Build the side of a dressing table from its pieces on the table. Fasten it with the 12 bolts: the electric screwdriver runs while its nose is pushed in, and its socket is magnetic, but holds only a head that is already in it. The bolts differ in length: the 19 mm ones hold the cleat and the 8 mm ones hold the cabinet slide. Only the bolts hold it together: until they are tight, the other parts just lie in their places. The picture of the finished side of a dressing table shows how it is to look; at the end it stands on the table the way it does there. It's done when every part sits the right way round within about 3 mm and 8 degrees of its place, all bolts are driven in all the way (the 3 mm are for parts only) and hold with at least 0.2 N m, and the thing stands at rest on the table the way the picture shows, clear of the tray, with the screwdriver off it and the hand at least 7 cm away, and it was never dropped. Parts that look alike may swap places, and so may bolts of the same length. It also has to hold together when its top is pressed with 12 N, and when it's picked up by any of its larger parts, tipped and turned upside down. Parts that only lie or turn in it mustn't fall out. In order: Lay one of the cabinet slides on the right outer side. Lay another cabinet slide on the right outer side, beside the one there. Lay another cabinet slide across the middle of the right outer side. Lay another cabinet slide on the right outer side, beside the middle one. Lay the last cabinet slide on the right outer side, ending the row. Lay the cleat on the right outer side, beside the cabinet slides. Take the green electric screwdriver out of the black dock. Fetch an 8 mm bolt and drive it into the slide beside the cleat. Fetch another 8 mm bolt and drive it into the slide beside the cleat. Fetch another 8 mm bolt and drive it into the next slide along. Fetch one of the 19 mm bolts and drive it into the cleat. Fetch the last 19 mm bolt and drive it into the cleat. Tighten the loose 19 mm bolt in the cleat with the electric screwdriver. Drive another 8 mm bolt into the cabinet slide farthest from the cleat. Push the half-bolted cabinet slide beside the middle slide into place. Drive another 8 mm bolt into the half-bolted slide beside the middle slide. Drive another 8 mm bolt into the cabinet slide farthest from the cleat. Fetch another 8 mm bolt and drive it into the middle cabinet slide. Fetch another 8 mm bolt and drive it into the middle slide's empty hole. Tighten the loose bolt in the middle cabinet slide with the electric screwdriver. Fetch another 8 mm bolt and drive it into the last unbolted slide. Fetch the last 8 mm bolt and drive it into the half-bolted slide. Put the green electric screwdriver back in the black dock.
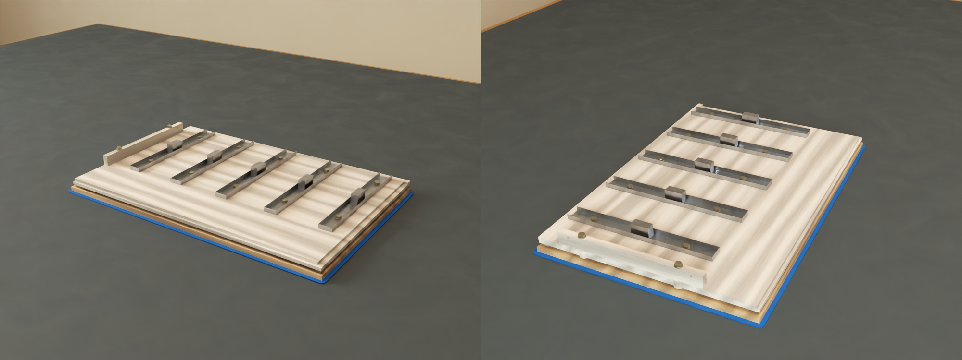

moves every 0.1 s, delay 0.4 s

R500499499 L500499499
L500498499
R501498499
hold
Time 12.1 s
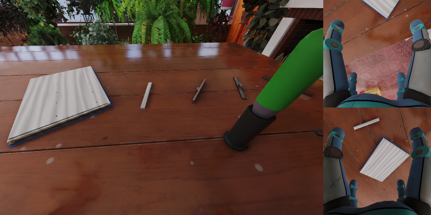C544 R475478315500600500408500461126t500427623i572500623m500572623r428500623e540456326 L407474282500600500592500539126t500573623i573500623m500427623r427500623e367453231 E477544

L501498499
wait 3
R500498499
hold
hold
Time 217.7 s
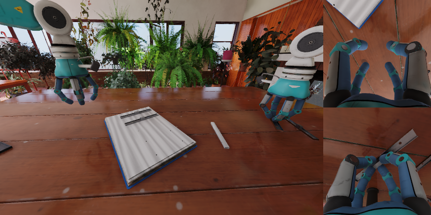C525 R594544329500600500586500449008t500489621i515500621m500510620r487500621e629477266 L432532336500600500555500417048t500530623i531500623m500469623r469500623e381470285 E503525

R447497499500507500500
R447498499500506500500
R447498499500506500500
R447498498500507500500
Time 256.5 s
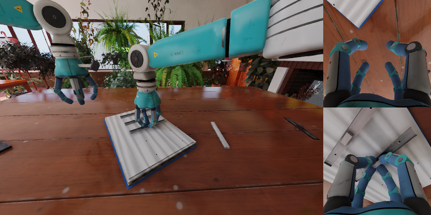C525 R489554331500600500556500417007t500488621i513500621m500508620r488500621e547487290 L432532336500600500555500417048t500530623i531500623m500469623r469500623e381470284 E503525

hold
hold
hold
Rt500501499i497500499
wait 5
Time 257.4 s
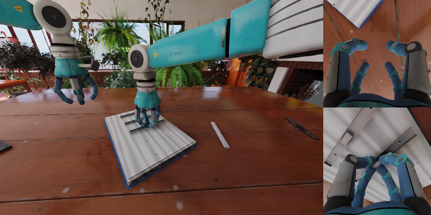C525 R489554331500600500556500417007t500489621i513500621m500508620r488500621e547487290 L432532336500600500555500417048t500530623i531500623m500469623r469500623e381470284 E503525

hold
hold
hold
hold
hold
hold
Ri496500498
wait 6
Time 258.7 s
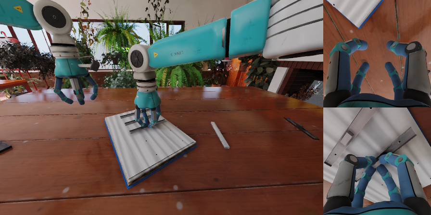C525 R489554331500600500556500417007t500489620i513500621m500508620r488500621e547487290 L432532336500600500555500417048t500530623i531500623m500469623r469500623e381470284 E503525

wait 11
Rr504501499
Rr504501499
hold
Rt500501500r504501498
Rr504501498
Rr504501498
Rr504501498
Rr504501498
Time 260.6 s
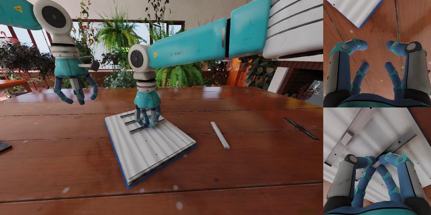C525 R489554331500600500556500417007t500489620i513500621m500508620r488500622e547487290 L432532336500600500555500417048t500530623i531500623m500469623r469500623e381470284 E503525

Rr504501498
Rr504501498
Ri496501499r504501498
Ri496501499r504501498
Rr504501498
Ri496501498r504501498
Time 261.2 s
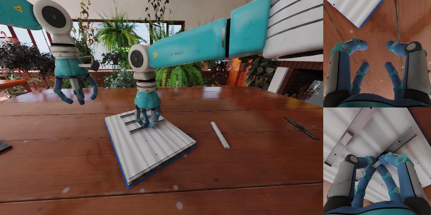C525 R489554331500600500556500417007t500489621i513500621m500508620r488500622e547487290 L432532336500600500555500417048t500530623i531500623m500469623r469500623e381470284 E503525

Ri496501498r504501498
Ri496501498r504501498
Ri496501498r504501498
Ri496501498r504501498
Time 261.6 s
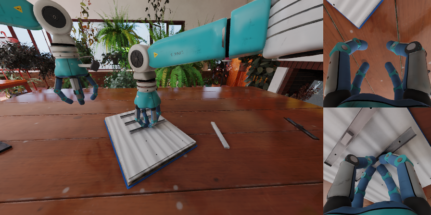C525 R489554331500600500556500417007t500489621i513500622m500508620r488500622e547487290 L432532336500600500555500417048t500530623i531500623m500469623r469500623e381470284 E503525

Ri496501498r504501498
Ri496501498r504501498
Ri496501498r504501498
Ri496501498r504501498
Ri496501498r504501498
Ri496501498r504501498
Ri496501498r504501498
Ri496501498r504501498
Ri496501498r504501498
Ri496501498r504501498
Ri496501498r504501498
Ri496501498r504501498
Ri496501498r504501498
Ri496501499r504501498
Ri496501499r504501498
Ri496501498r504501498
R501499499500499500500i496501498r504501498
R501500499i496501498r504501498
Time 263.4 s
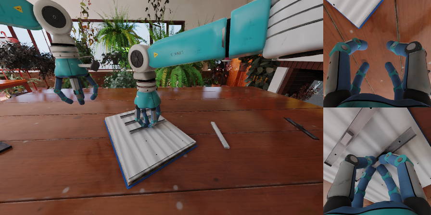C525 R489554331500600500556500417007t500489621i513500622m500508620r488500622e547487290 L432532336500600500555500417048t500530623i531500623m500469623r469500623e381470284 E503525

Ri496501498r504501498
Rt500502500i496500498m500498500r504500498
hold
hold
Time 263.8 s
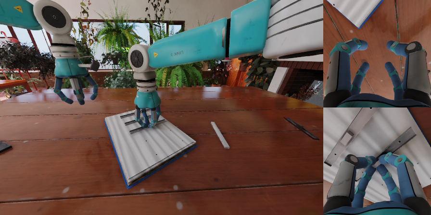C525 R489554331500600500557500418007t500489621i513500622m500508620r488500622e547487290 L432532336500600500555500417048t500530623i531500623m500469623r469500623e381470284 E503525

Ri496500498m500498499r504500498
hold
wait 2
Rr504500499
hold
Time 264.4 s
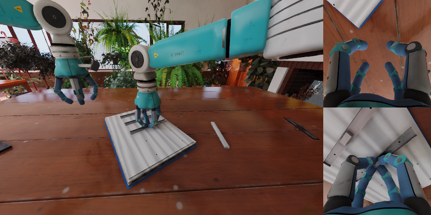C525 R489554331500600500557500418005t500490621i512500621m500508620r489500621e547488290 L432532336500600500555500417048t500530623i531500623m500469623r469500623e381470285 E503525

hold
Rr504500498
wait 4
Ri496500499
hold
hold
Ri496500498
hold
hold
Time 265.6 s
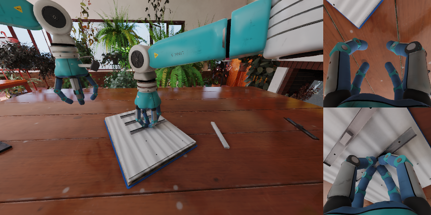C525 R489554331500600500557500418005t500490621i512500622m500508621r489500622e547488290 L432532336500600500555500417048t500530623i531500623m500469623r469500623e381470285 E503525

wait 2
R500500499i498500499m500499500r502500499
Rt500499500i499500500m500499500r501500500
Rt500498500i502500500m500502500r498500500
Rt500497500i503500500m500503500r497500500
Rt500496500i504500500m500505500r496500500
Rt500490501i509500500m500510501r491500500
Rt500482501i516500501m500518502r484500501
Rt500485502m500517503r485500502
Ri510500501
Ri506500501m500506501r493500501
Rm500504500r495500501
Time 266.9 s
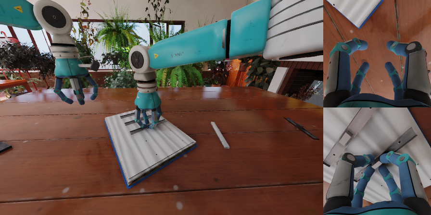C525 R489555331500600500557500418020t500482621i518500621m500515621r483500621e547488290 L432532336500600500555500417048t500530623i531500623m500469623r469500623e381470285 E503525

Ri501500501m500504500r495500501
hold
Ri501500501m500501500r496500501
R500496500
